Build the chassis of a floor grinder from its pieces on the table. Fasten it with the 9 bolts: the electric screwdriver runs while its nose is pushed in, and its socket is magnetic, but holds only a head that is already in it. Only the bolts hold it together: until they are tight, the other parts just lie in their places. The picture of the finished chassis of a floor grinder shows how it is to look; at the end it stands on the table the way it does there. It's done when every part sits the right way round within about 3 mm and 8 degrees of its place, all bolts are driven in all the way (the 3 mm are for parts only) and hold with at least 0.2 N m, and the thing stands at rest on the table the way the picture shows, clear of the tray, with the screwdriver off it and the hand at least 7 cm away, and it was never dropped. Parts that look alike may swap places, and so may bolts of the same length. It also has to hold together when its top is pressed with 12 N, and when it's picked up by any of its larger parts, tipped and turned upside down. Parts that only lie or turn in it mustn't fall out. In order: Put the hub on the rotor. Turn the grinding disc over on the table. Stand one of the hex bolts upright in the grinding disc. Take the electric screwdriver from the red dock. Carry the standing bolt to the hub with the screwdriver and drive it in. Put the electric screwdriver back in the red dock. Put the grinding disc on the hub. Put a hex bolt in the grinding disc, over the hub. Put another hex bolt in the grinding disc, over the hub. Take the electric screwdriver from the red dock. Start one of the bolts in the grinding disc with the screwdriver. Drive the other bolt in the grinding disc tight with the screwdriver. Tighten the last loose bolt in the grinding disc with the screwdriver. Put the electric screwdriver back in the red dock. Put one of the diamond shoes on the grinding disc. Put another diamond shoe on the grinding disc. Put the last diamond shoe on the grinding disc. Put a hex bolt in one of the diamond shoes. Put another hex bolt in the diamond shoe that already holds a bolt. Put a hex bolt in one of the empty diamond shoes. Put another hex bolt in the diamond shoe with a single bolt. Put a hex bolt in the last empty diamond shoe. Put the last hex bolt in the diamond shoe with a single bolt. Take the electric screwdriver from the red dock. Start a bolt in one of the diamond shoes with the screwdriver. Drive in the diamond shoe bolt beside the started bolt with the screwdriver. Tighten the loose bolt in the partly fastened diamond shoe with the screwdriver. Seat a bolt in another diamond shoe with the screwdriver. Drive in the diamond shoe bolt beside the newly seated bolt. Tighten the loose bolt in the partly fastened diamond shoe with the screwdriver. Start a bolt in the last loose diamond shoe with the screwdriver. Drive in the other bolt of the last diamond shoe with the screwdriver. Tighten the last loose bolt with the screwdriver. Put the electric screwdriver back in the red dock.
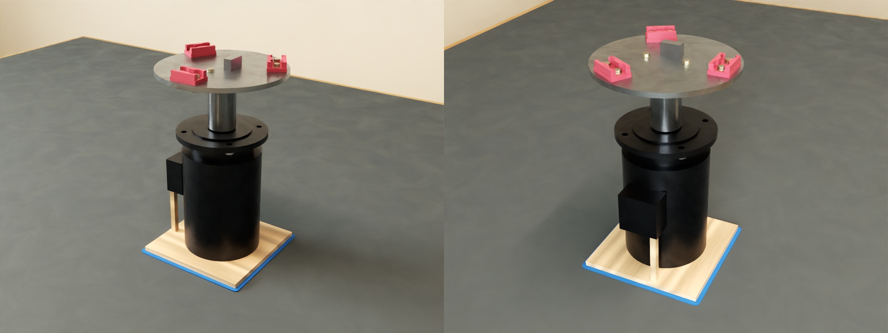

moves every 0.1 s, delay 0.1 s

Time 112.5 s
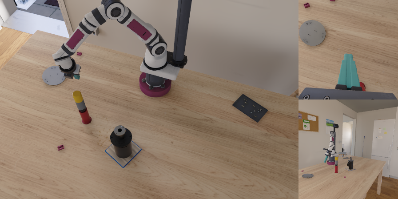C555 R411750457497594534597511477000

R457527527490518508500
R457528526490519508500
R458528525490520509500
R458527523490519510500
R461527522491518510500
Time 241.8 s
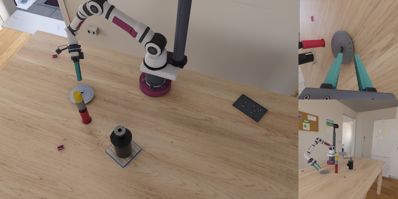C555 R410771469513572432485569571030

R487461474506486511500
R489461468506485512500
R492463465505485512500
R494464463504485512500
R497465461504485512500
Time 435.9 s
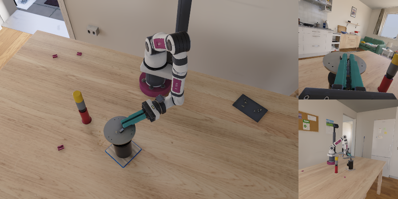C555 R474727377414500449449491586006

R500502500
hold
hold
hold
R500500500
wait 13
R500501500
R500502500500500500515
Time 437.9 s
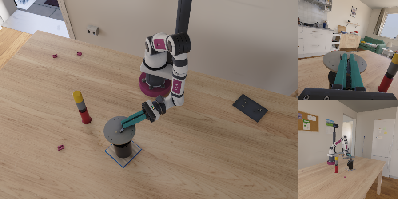C555 R475728377414500449449491586006

R500501500500500500507
hold
R500500500
hold
hold
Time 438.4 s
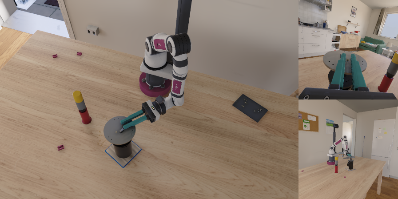C555 R475729377414500449449491586013

hold
hold
hold
hold
hold
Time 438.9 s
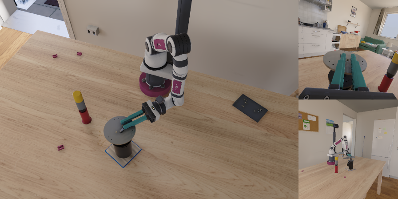C555 R475729377414500449449491586013

hold
hold
hold
hold
hold
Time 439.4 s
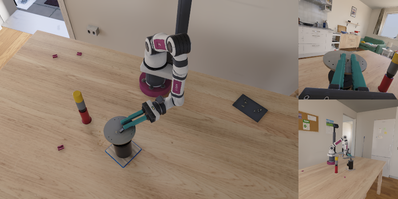C555 R475729377414500449449491586013

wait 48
R500499500
R500497500
R499493501500501500500
R498488502498502499500
R495486506494504496500
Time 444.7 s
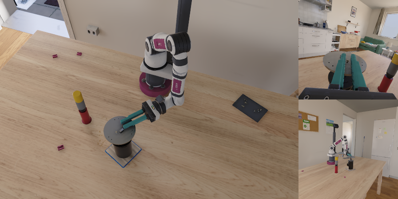C555 R474727377414501450450491586013

R491487512488507491500
R489491515483510488500
R487494517481513487500
R487497517480513487540
R488499516480513487540
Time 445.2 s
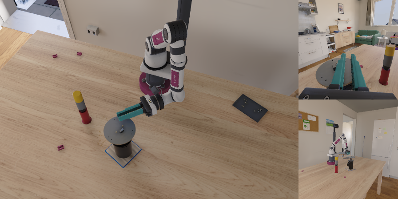C555 R469721384407507464466523591013

R488501514480513487540
R488503513480513487528
R489504512480513487500
R489504511480513486500
R489504511479513486500
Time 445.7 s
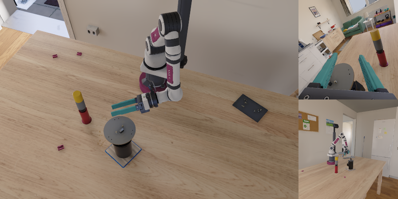C555 R463723391404520481497560580057

R490505511480514487500
R490506510480514487500
R490506510480514488500
R491506510480514488500
R492506510481514488500
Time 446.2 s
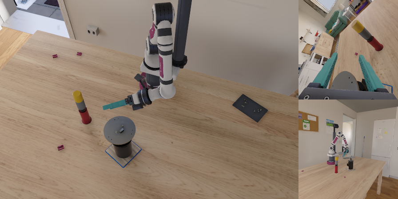C555 R457726396407536493527580553057

R492506510481515489500
R491506510480515489500
R491506510480516490500
R491506510481516491500
R491507509481517491500
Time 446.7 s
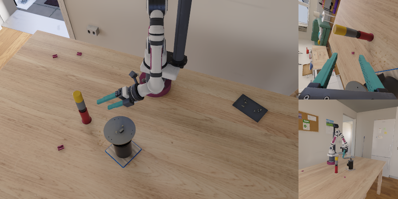C555 R453729402416554501554584511057

R492507509481517492500
R492507509481518492500
R491507509481518492500
R491506508482519493500
R491506508482519493500
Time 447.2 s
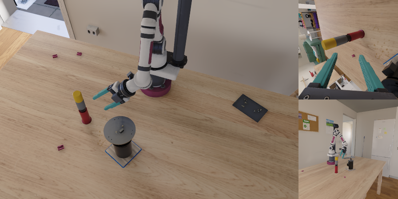C555 R448733406426568505562570464057

R491506508482519493500
R491506508482519494500
R491506508482519494500
R491505508482520494500
R490505508482520495500
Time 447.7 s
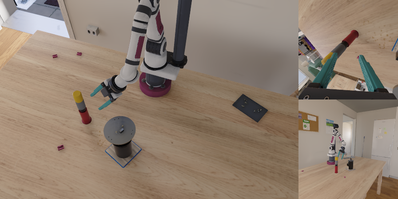C555 R443737411439579504547541422057

R490505507483520495500
R490506507484520495500
R489505506484519496500
R487506505486517497500
R485507504488515497500
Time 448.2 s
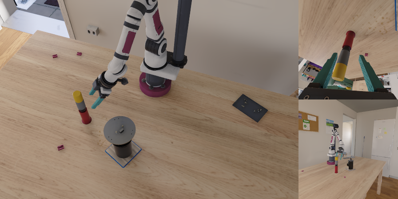C555 R438740414447585500520513403057

R485507503492510498500
R486507501
R489505500499501500500
hold
hold
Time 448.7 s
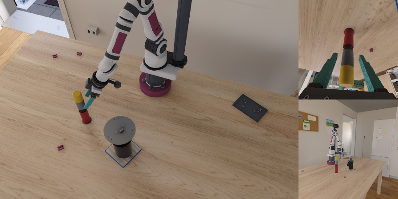C555 R430743416450586498504500400057

hold
hold
hold
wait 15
R497502499
R491505499
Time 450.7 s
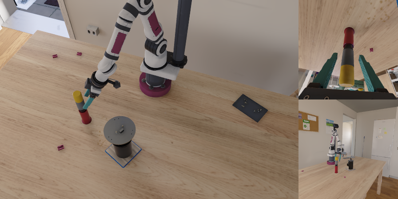C555 R430743416449586498505500400057

R486508499
R484509500
R486509500
R488507500
R490504500
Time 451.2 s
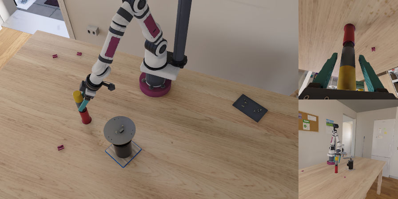C555 R423748415450586498505500400057

R493503499
R496501499
hold
hold
R500500501500500500460
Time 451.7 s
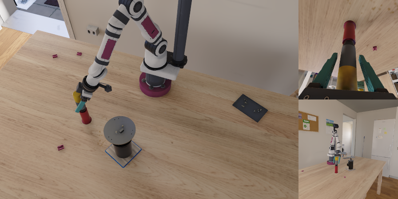C555 R421749415449586498505500400057

R500500500500500500460
R500500500500500500460
R500500500500500500460
R500500500500500500490
R500500500500500500490
R500500500500500500490
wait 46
R500498500
R500496500
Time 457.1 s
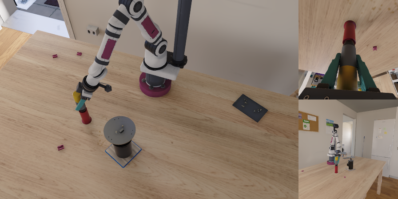C555 R421749415449586498505500400038

R500490500
R500483500
R500470500500500501500
R500460500
R500453500
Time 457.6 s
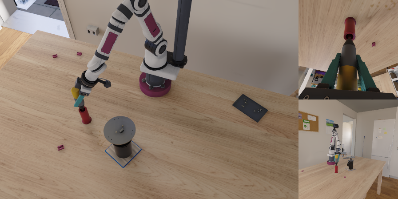C555 R421737415449586498505500400038

R500450498
R504450493500496500500
R509452486499491501500
R516457476498485503500
R521463468498481504500
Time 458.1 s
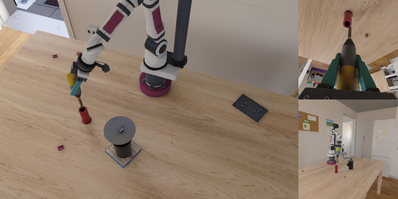C555 R424714411449586492514499401037

R523467463498479503500
R525469462498478502500
R528470462497478502500
R531473463498478502500
R534476464498477502500
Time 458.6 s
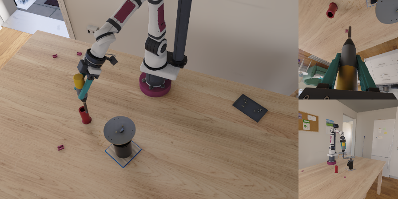C555 R439697390453582469552498415037

R537477465499476501500
R540482466501476500500
R541488467503475499500
R538495469504475498500
R534500473504477498500
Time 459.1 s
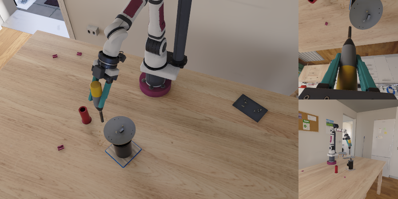C555 R458690374468583455581500441037

R526509479504482498500
R518516486503487499500
R509517493501493499500
R504514497500497500500
R501508499
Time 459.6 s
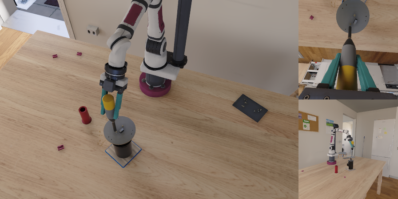C555 R468697366481586453593500462037

hold
hold
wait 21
R500499501
R501501504
R502503505
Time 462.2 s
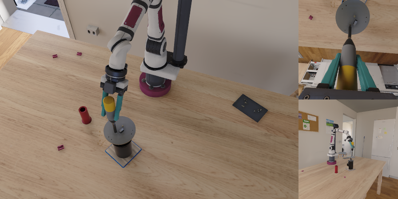C555 R468697366481586453593501463037

R501503504
R500502501
R500502500
hold
R500501500
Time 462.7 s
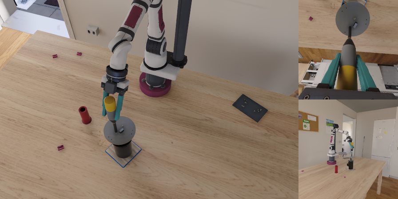C555 R468699368480586453593501463037

R500501499
hold
R500501499
hold
R500502500
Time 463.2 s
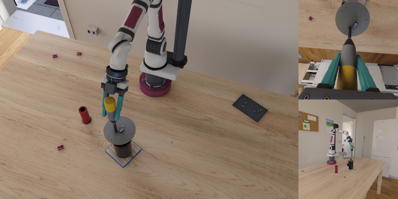C555 R468699367481586453593501463037

R500503500
R500503500
R500503500
R500503500
hold
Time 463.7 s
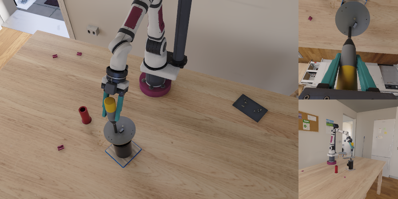C555 R468700367480586453593501462037

hold
hold
hold
hold
hold
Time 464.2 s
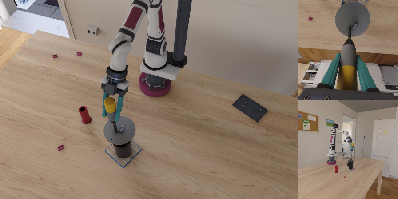C555 R468700367480586453593501463037

R500501500
hold
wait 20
R500503500
R500504500
hold
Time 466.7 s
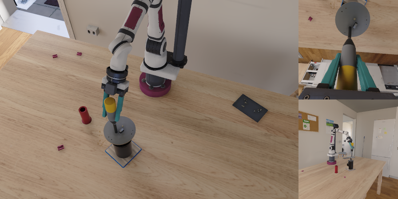C555 R468701367480586453593501463037

hold
hold
hold
hold
hold
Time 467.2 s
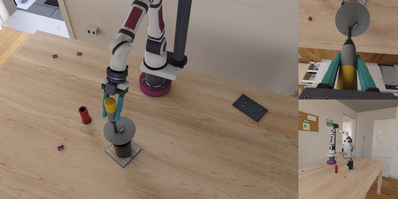C555 R468701367480586453593501463037

hold
hold
hold
hold
hold
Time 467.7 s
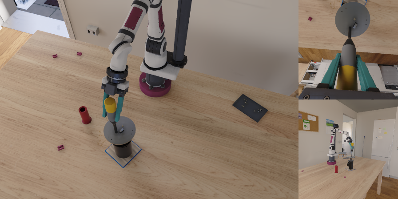C555 R468701367480586453593501463037

R499501500
R499500500
R500499500
hold
hold
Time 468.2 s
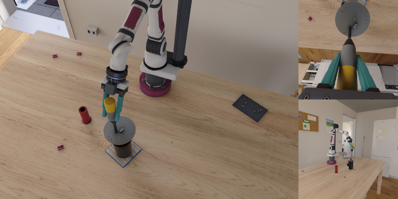C555 R468700367481586453593501463037

hold
hold
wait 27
R500499500
R500496500
R500493500
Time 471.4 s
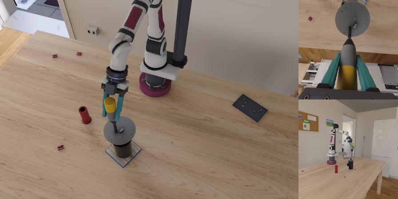C555 R468700367481586453593501463037

R500491500
R502493501
R504494504
R508496508
R511497511
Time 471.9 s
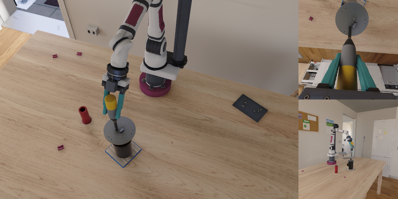C555 R470697369480586453593501463037

R511499512
R510500509
R506501505
hold
R500499501
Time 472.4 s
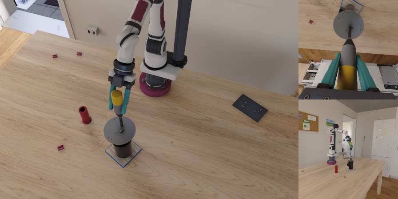C555 R474697373480586453593501463037

hold
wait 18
R501500501
R502502503
R502503504
R501503503
